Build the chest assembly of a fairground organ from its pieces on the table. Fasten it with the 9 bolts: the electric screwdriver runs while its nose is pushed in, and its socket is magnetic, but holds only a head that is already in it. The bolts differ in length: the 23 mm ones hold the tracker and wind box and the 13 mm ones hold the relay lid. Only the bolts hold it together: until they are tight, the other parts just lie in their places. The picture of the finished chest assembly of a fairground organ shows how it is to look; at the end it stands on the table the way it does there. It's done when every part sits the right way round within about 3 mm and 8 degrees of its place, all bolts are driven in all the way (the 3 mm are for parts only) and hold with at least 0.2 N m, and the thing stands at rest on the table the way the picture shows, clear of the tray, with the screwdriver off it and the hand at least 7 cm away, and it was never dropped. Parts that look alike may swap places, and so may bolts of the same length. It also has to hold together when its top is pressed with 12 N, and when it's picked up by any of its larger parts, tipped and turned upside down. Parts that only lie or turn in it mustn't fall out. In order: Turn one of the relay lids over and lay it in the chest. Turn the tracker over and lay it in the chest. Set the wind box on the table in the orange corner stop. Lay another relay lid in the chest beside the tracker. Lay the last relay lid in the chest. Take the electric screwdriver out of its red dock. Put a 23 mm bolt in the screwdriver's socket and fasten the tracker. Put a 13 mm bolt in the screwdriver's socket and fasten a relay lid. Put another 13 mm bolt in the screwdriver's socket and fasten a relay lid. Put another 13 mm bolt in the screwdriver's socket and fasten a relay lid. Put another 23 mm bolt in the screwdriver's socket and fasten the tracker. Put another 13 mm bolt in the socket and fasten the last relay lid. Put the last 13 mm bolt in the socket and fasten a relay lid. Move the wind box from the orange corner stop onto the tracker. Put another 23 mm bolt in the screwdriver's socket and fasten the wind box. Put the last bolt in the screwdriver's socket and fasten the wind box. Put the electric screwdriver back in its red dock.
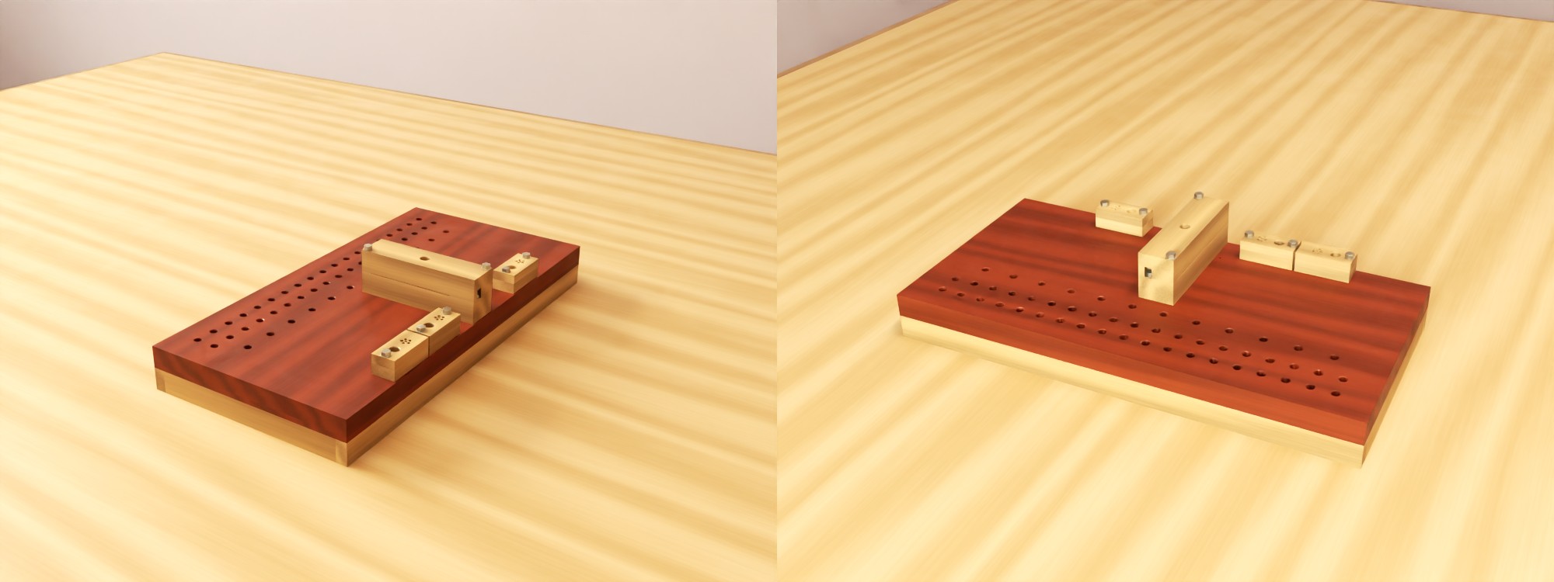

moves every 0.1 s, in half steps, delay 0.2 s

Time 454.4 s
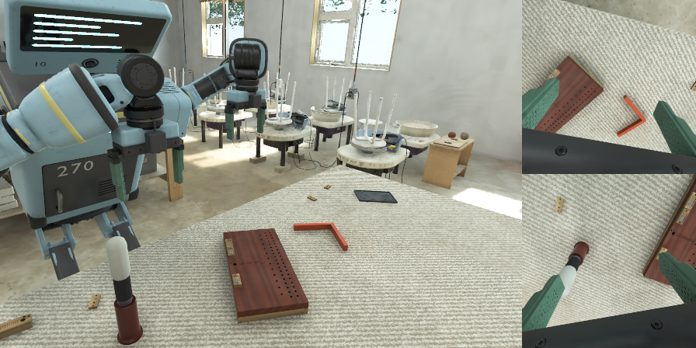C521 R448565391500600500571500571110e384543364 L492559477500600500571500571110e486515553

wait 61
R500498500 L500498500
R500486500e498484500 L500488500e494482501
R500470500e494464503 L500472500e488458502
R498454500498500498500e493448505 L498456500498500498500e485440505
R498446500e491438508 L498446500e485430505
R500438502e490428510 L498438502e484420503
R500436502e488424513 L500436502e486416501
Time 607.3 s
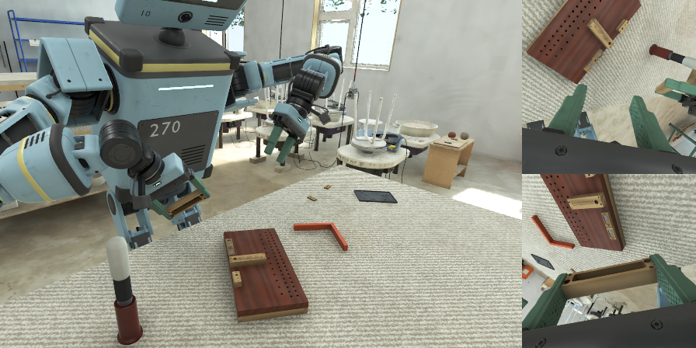C521 R465583411545577545414552497091e365559368 L511565444459582460442443442051e560507537

R592488555544544518500
R593488559542542518500
R592488562540538519500
R587488560540536517500
R577490558535530513500e573526539
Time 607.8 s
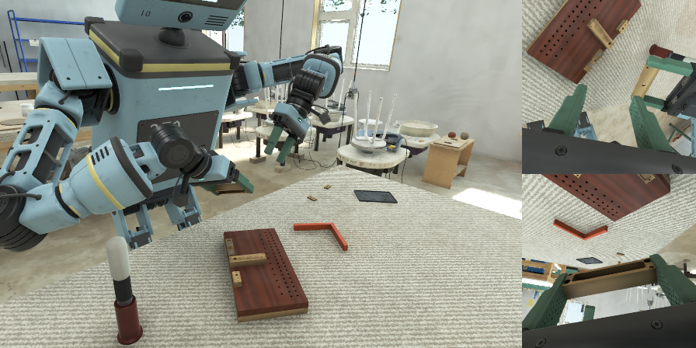C521 R490580427553566554417527549091e391573372 L511565444459582460442443442051e560507537

R561492549529524513500
R543494532520516508500
R524500518511508506500 L500504498
R512498508504504501500 L497504496
L495510495
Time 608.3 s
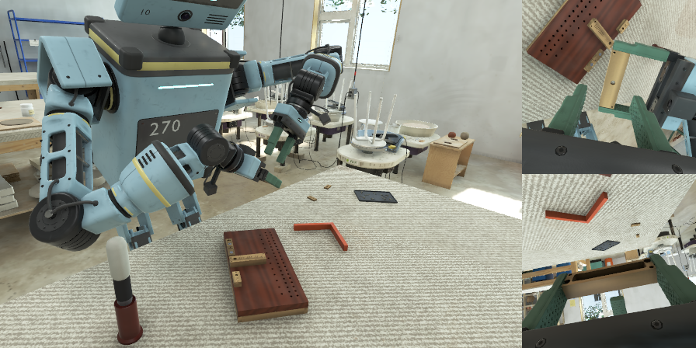C521 R507578439558557558429501570091e410580381 L511565444459582460442443442051e560507537

L490520492
L487528488
L485530485
L485528485
L485528485
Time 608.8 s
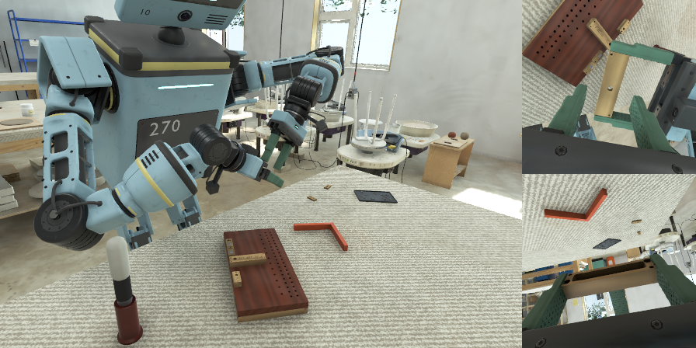C521 R508578440559557558430501571091e411580382 L509570442459582460442443442051e561508534

L487526486
L490518492
L495512495
hold
hold
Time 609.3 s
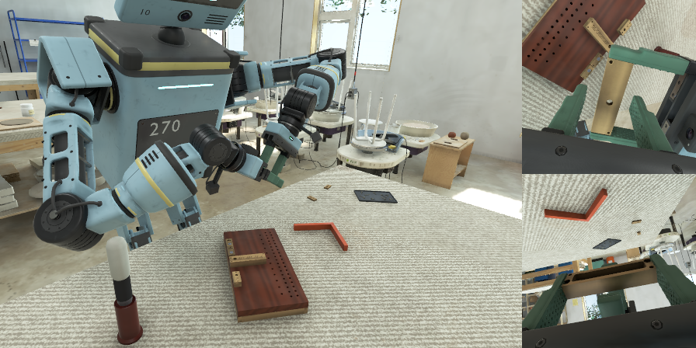C521 R508578440558557558429501571091e411580382 L506576438459582460442443442051e561509527

hold
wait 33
L500500500500500500460
L500500500500500500460
L500500500500500500460
L500500500500500500468
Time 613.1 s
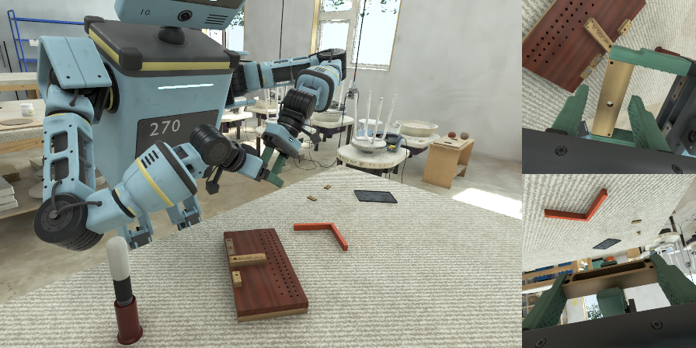C521 R508578440558557558429501571091e411580382 L506577438459582460442443442040e561510526

hold
R498500498
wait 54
R500500498500500500516
hold
hold
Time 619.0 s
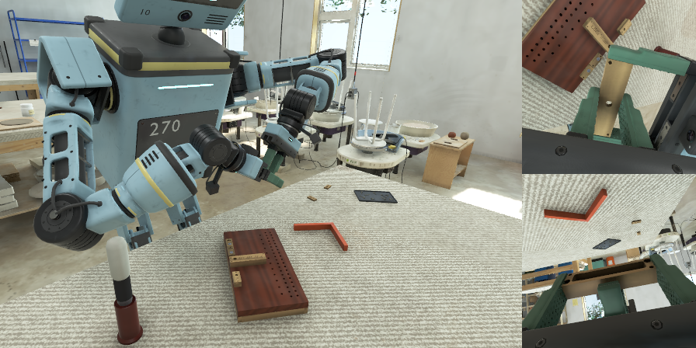C521 R508578440558557558429500571091e411580382 L506577438459582460442443442024e561510526

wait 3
R498498500
R497496496
R494492491
R484484483
R477478474496498501465
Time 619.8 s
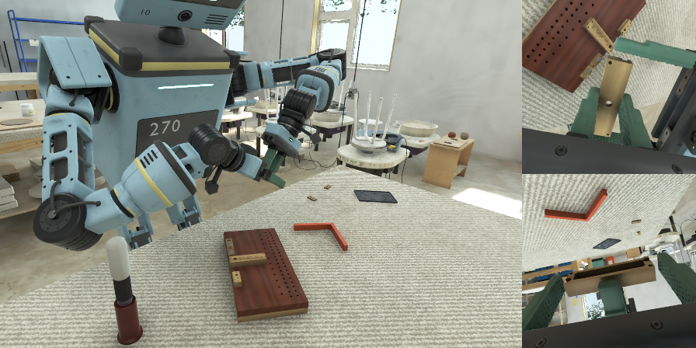C521 R507577439558557558429500571107e411580382 L506577438459582460442443442024e561510526

R467478466488494500500 L503496504
R459478459480488500500 L507496507504498499500
R450482444468482502500 L520504508510490500500
R442484432460476504500 L534520508518480499500
R433486419460474506500 L550546506528468497500
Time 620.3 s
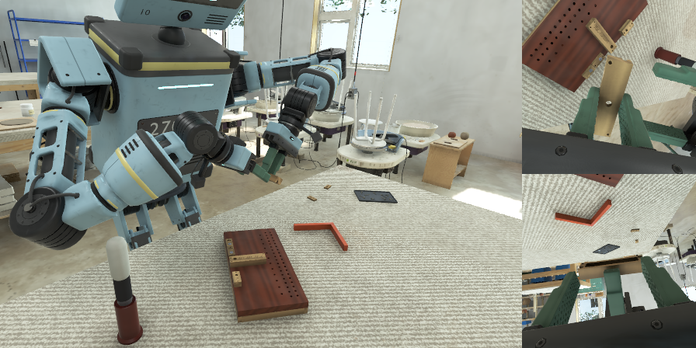C521 R499572430555564554425508566072e406575376 L507576439460583461443444440024e561509527

R428484412462472505500 L562566504536458495500e495492464
R427482410464472505500 L568582503539452492500
R428480412469474506500 L570588503540448488500
R428482412473476507500 L571590507538444484500e495520442
R428482412475476507500 L570586505535444483500e496536450
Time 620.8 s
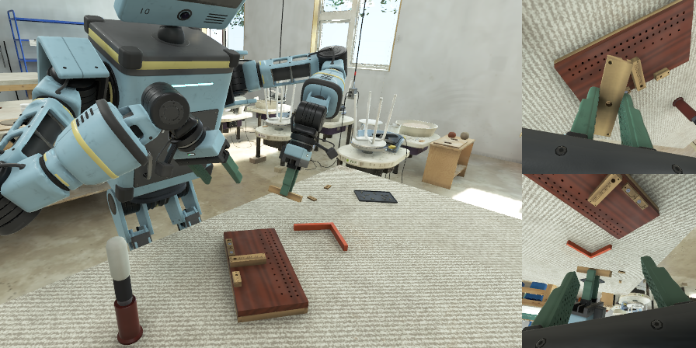C521 R480567408541582540412525540072e395559365 L522592441475594476468468411024e560508521

R428484414475476509500 L565584501529448482500e497552454
R426486413475476509500 L561578498523454481500
R422492415478476511500 L545578499518466486500
R420492416478476511500 L530570498510478490500e492550471
R420498414476474511500 L515568501505488495500e497560486
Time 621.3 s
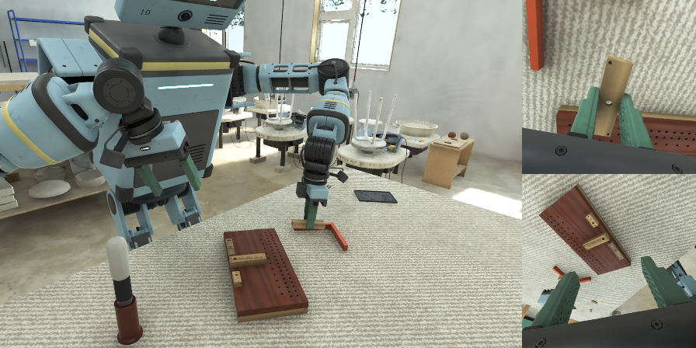C521 R461563384527592527404525513072e379548362 L540615442496600497512497401024e559518507

R422504413476472513500e440456508 L506558501
R425514419478470514500 L500544500500500498500
R426520423476468515500 L500528498
R430534434479470516500 L496522501
R439532447483474516500 L500510498
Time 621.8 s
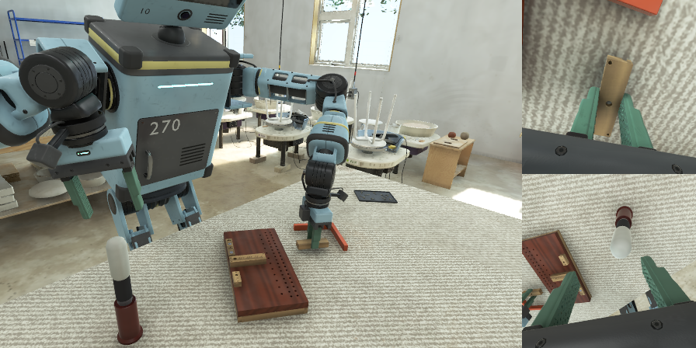C521 R440564361512599511402514483072e363538363 L543630442500600501519501402024e558529502

R457526466488480511500 L500506500
R474518481493488507500
R488508492
R497502496
R500500500498500500500
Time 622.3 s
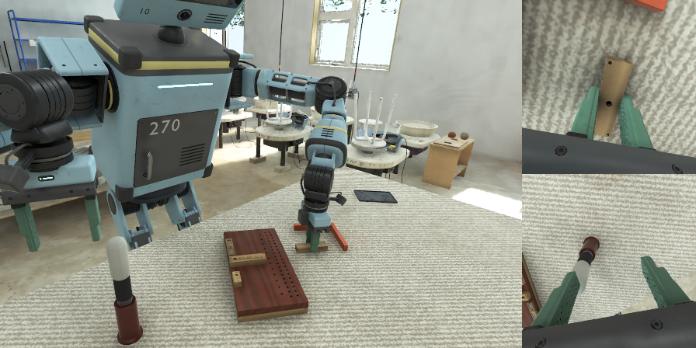C521 R427571351500600501407501464072e355536366 L542632441500600500519500402024e557532501

hold
hold
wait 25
L500502502500500500514
hold
L500502500
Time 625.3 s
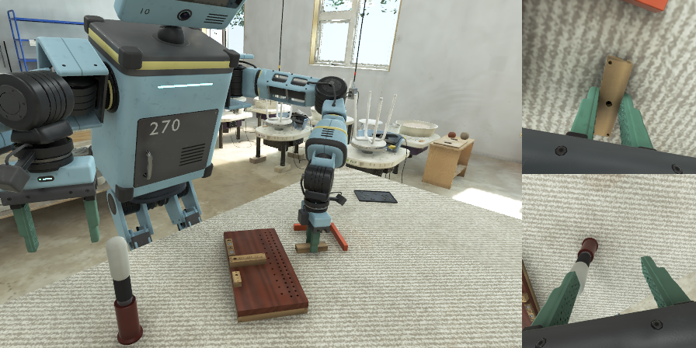C521 R427571351500600500407500464072e355536366 L542632441500600500519500402024e557532501

hold
hold
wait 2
L500494500
L500484500
L500472500
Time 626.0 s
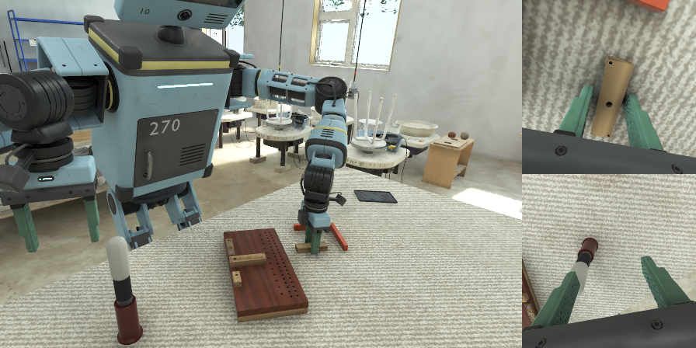C521 R427571351500600500407500464072e355536366 L542633442500600500519500402038e557532502

L500462502500502500526
L502450512500506500500
L503444528500510502500
L507438547500518502500
L510438563500524500500
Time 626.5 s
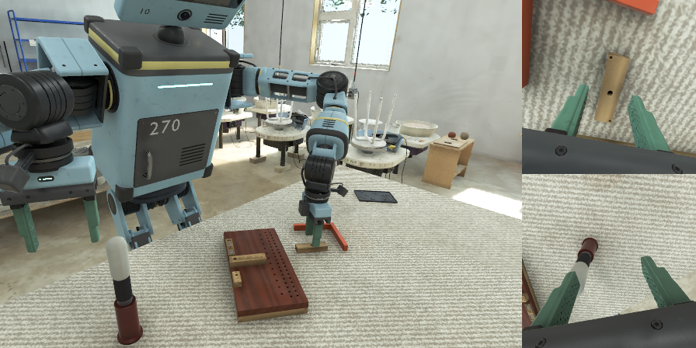C521 R427571351500600500407500464072e355536366 L542624443500600500517500402054e559527505

L513448577500530500500
L515462589502536500500e510492604
L517474597502538500500
L518484602500540500500e497514621
Re500498498 L518494600500540500500
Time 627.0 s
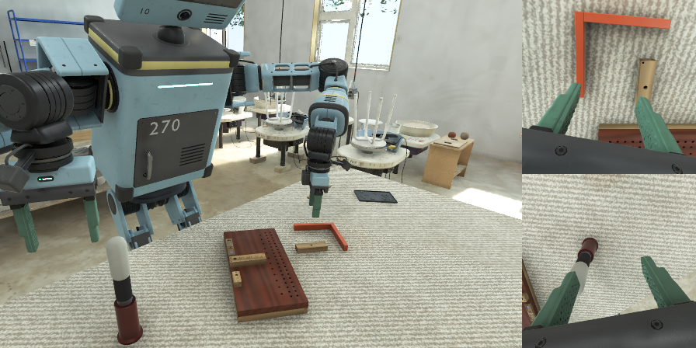C521 R427571351500600500407500464072e354536366 L545609460500600500493500400064e562519527

L518498602502540500500e478518616
L518494602500542500500e465524621
L515504607502542502500
L514506605502540500500
L514510601500540500500
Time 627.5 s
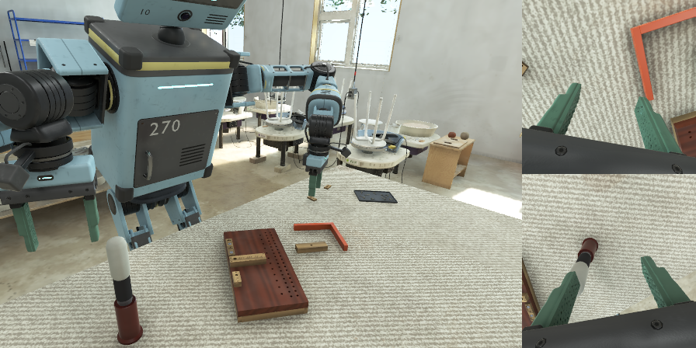C521 R427571351500600500407500464072e354536366 L550607488500600500456500410064e557523560

L515522599500540500500
L516532593502538500500
L516536580502532500500
L513536567500526500500
L509528547500520500500e474496523
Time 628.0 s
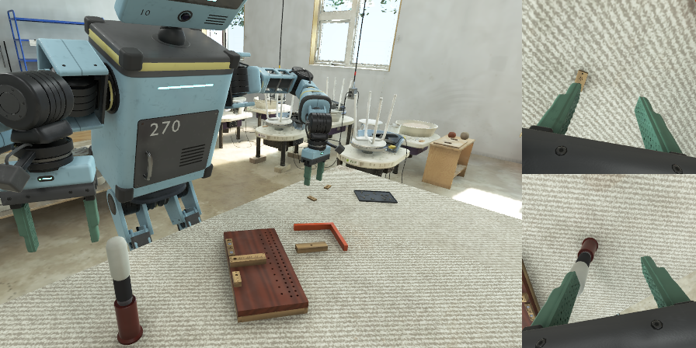C521 R427571351500600500407500464072e354536366 L553611515499600500427500432064e541529586

L505516527502512500500
R502500498 L504506509
hold
hold
L500500500
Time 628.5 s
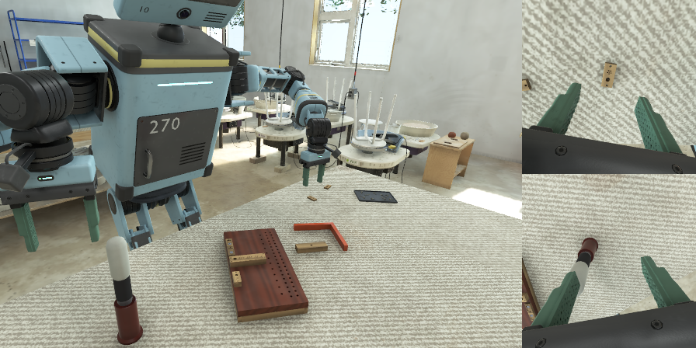C521 R428571351500600500407500464072e354535366 L555618527499600500417500444064e534529592

hold
hold
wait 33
L500502500500500500470
L500514500
L502528500500498500500
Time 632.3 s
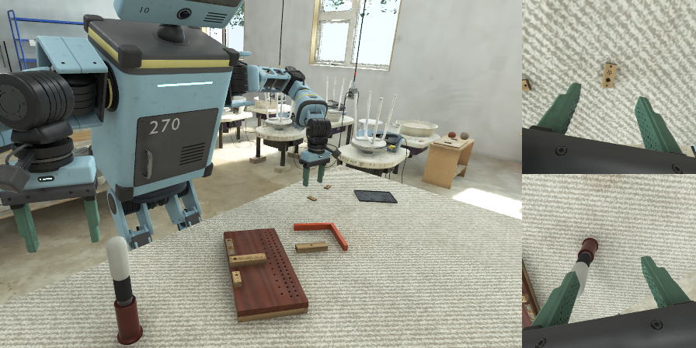C521 R428571351500600500407500464072e354535366 L555618526499600501417500444058e535529592

L504540497500496500500
L506548497498494500500
L504548497
L502542498e519508480
L500532498
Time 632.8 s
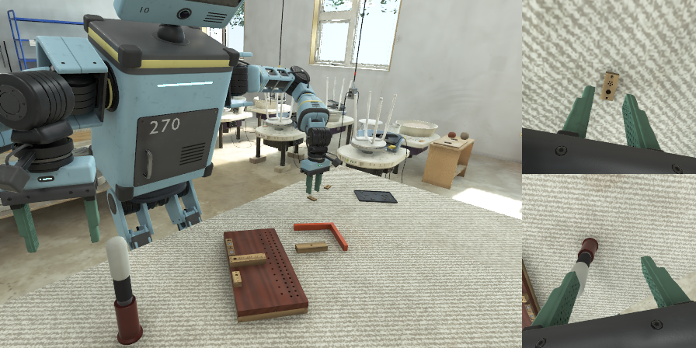C521 R428571351500600500407500464072e354535366 L556629526499600500419499441034e540529587

L500522500
L500512498
L500508500
hold
hold
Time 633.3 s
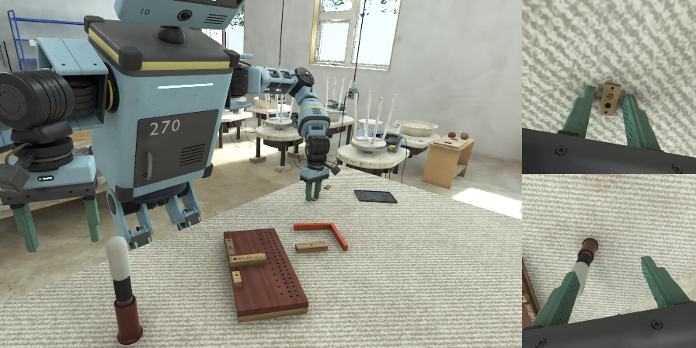C521 R427570351500600500407500464072e354535366 L556634526500600500419500441034e543530584

hold
hold
hold
hold
L500506500500500500467
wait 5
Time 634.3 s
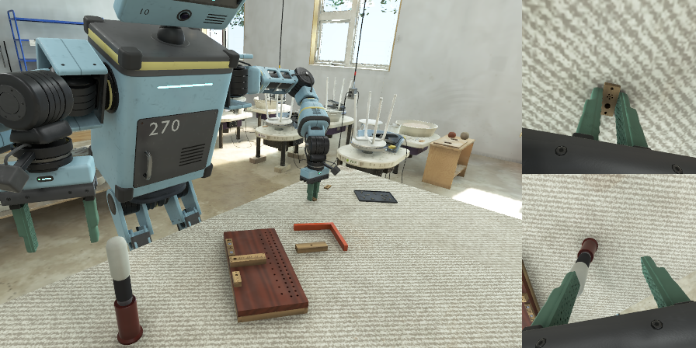C521 R427571351500600500407500464072e354536366 L556634526500600500419500441016e543530584

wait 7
L500504502
L500498502
L500490500
L494472491
L486458480500502500500
L475450464500504500500
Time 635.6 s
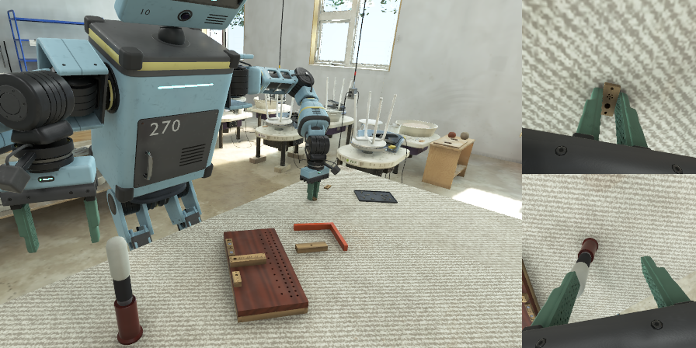C521 R428571351500600500407500464072e355536366 L556632526500600500419500441016e542530585

L463446448500506502500
L454446434500508502500
L447450425500510500500
L441460420500510500500
L439472416500510500500e551504419
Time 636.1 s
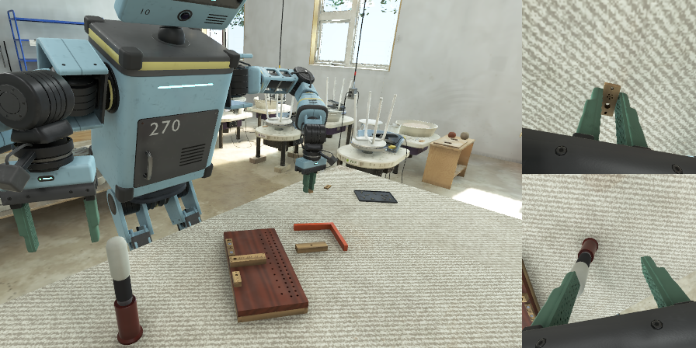C521 R428570351500600500407500464072e354536366 L549620515500600500416500445016e544529583

L439482416500510502500
L437490417500510502500
L439496418500510500500
L439500418500510500500
L443500415500510500500e521508378
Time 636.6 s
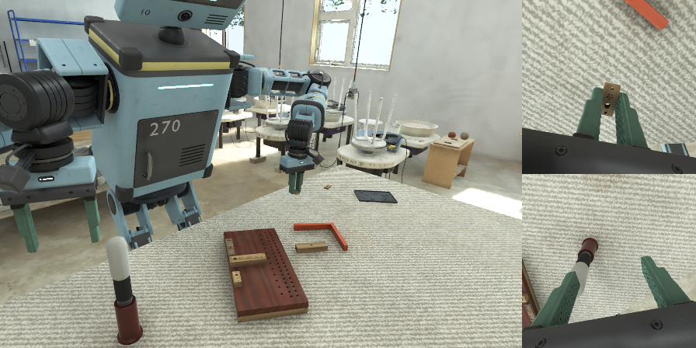C521 R428570351500600500407500464072e355536366 L531612490500600501411500454016e559531553

L442502412498512500500
L440502412498512500500e502510373
L438504414500510502500
L438500410500510500500
L438500412498510500500e472510387
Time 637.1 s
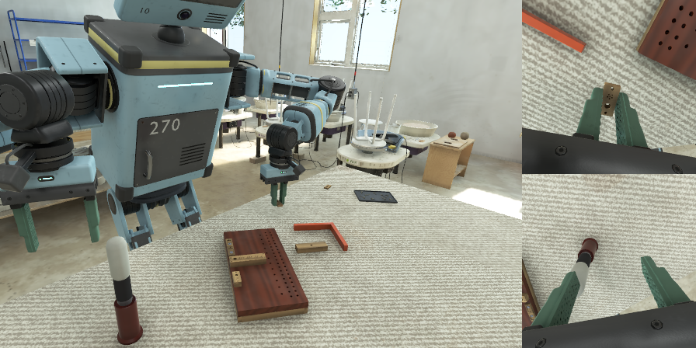C521 R428571351500600500407500464072e355535366 L517613469500600501407500462016e562533526

L437504417498510500500
L437504419500512500500
L439508418500512500500
L441510418498510500500
L444512421498510500500e446512423
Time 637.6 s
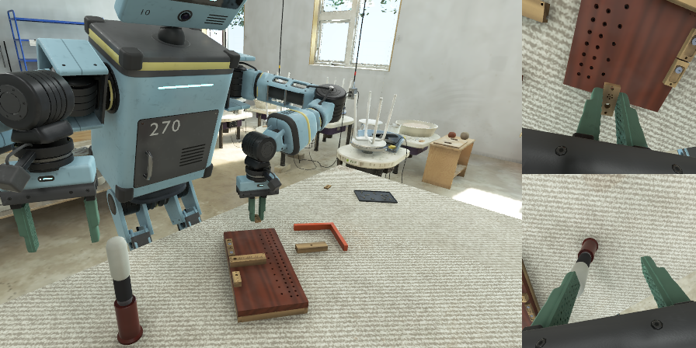C521 R428571351500600500407500464072e355536366 L500613445500600501404500472016e554537495

L450516432498508500500
L462522450498506500500
L477524468500504500500
L491518483
L499512494
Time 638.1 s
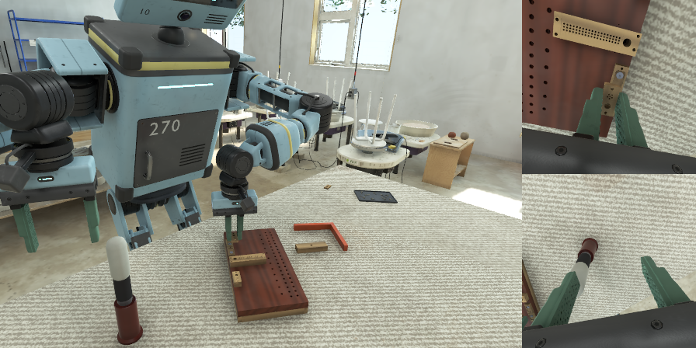C521 R427571350500600500407500464072e355536366 L486617426500600501402500480016e541541476

L500506500
hold
hold
hold
hold
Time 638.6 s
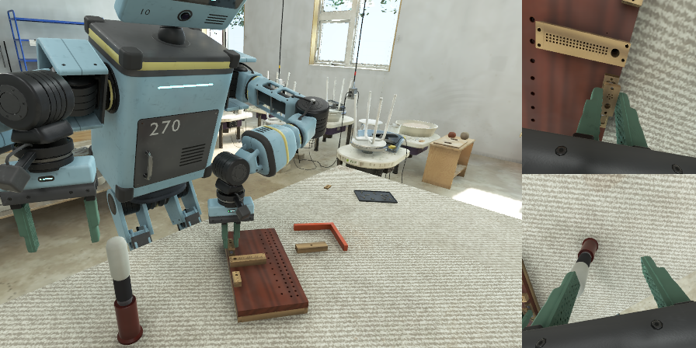C521 R428571351500600500407500464072e355536366 L485620424500600501402500481016e539543474

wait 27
L500502500
L500506498
L500508498
L502508498
L502508498
L502508498
L500508500
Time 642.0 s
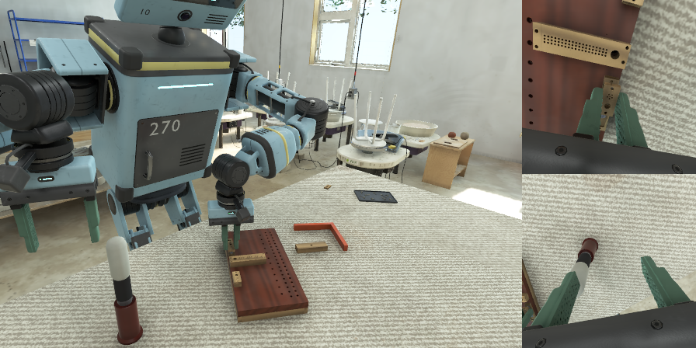C521 R428571351500600500407500464072e354536366 L485622424500600501402500481016e538544474

L500506502
L500502502
L498496500
L500498498
L504502497
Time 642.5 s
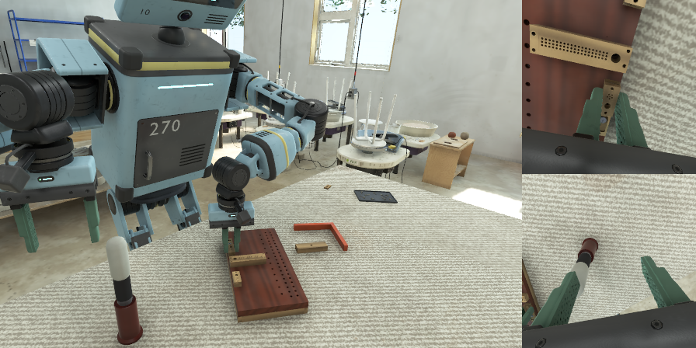C521 R428571351500600500407500464072e354536366 L485623424500600500402500481016e538545474

L504502501
L501500504
L498500502
L496502499
L498500498
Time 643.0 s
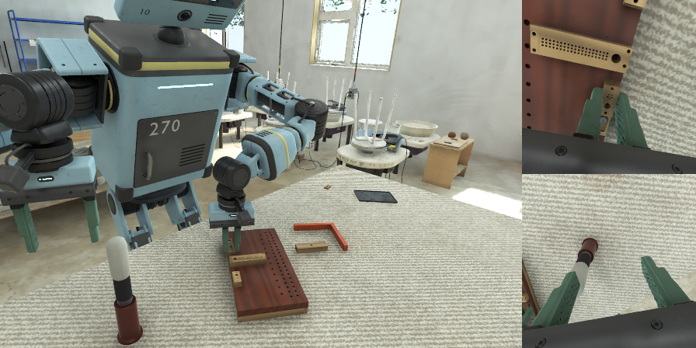C521 R427571351500600500407500464072e354536366 L485623424500600501402500481016e538545475

L502498498
hold
L502500502
L500500502
L498500500
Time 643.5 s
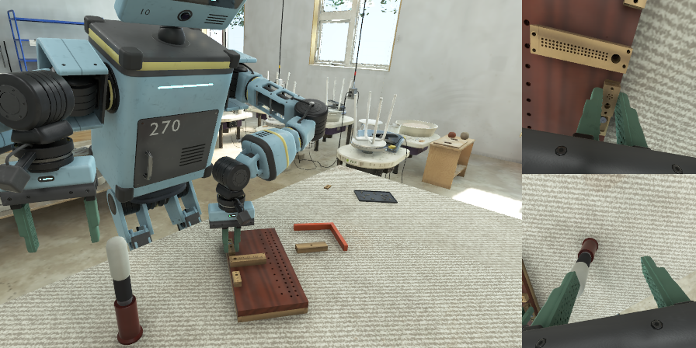C521 R428571351500600500407500464072e354536366 L485623423500600501402500481016e538545474

hold
L500504500
L502506500
hold
hold
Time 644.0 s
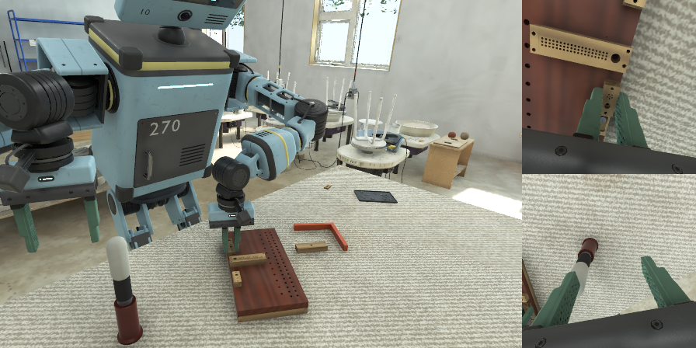C521 R428571351500600500407500464072e354536366 L485624424500600501402500481016e538545474

L500502500
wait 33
L500502500500500500515
L500502500500500500513
hold
hold
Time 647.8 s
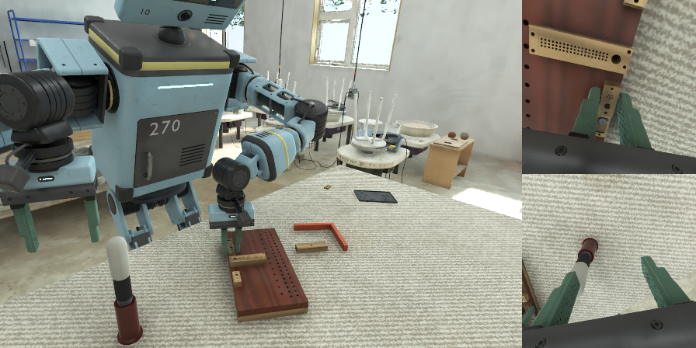C521 R428571351500600500407500464072e354536366 L485624423500600501402500481029e538545474

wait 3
L500496500
L500490500
L502478500
L502466502500502500534
L509460515500504500500
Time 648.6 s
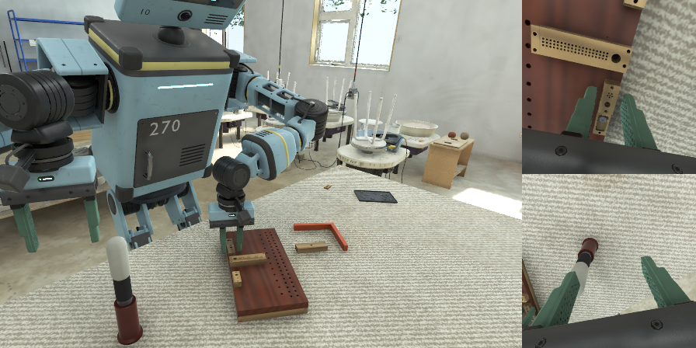C521 R428571351500600500407500464072e354536366 L486621424500600501402500481029e538544474

L520458531500506500500
L534462550500508500500e543464543
L546470568500512500500
L554478579500516500500
L558482587502518500500
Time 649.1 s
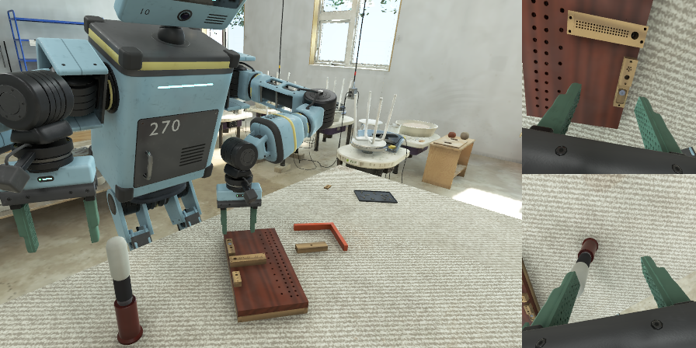C521 R428571351500600500407500464072e354535366 L492611434500600500401500487063e548536484

L558486588502518500500
L559492592502518502500e544478601
L560494590500518500500
L560498588500518500500
L562500586502518500500
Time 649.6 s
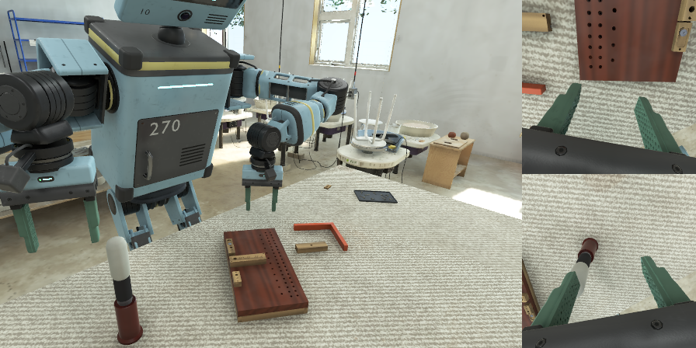C521 R428571351500600500407500464072e354536366 L508608458500600500400500504063e560531510

L564500585502516500500e509482620
L568498587502516500500
L570496586500518500500
L566500587500518500500
L564500587500518500500
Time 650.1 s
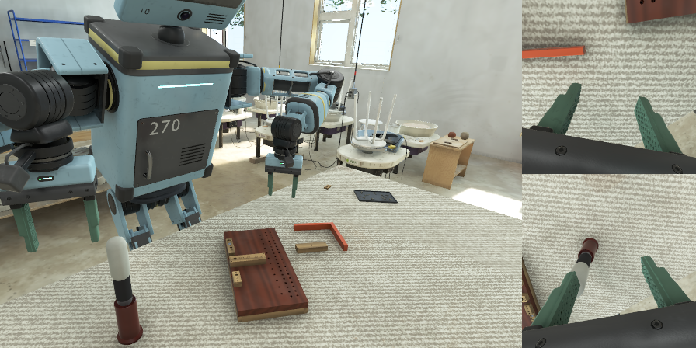C521 R428571351500600500407500464072e354535366 L523607479500600500402500519063e562527538

L560500590502518500500
L557498595502518500500
L555500593502516498500
L555506593500516498500
L555514591500518500500e427512586
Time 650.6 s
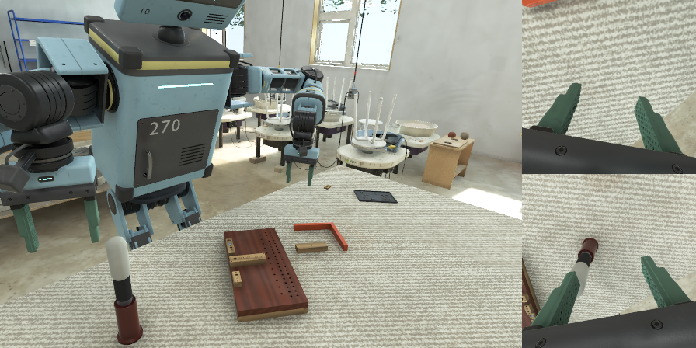C521 R428571351500600500407500464072e354535366 L540607504499600500406499535063e550527573

L554522589502518500500
L556526587502518500500e441510552
Re496492503 L557528585500518500500
L552532579500516500500e459504530
Re496492503 L549528572500514498500
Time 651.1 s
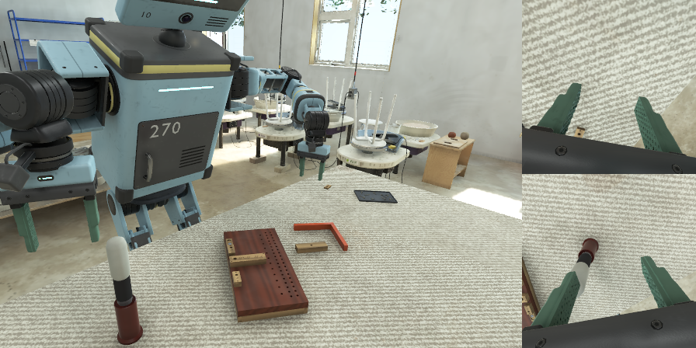C521 R428571351500600500407500464072e355537366 L554612528499600500413499549063e531529595

L534526557502510500500e478510514
L523510532500506498500
L507512517
L507498505
L502500502502500500500
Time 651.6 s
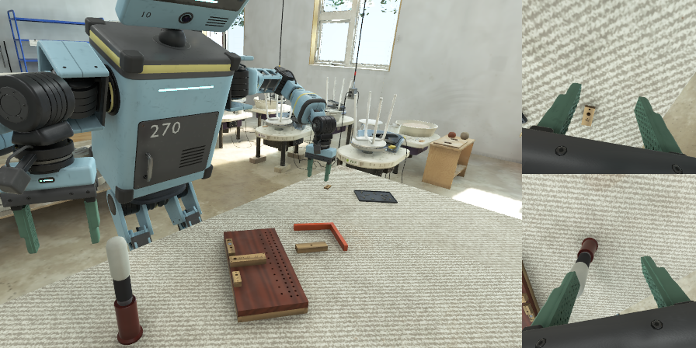C521 R428571351500600500407500464072e355537366 L564618543499600499418500558063e524530600

hold
hold
B500501500
B500506500
B500514501
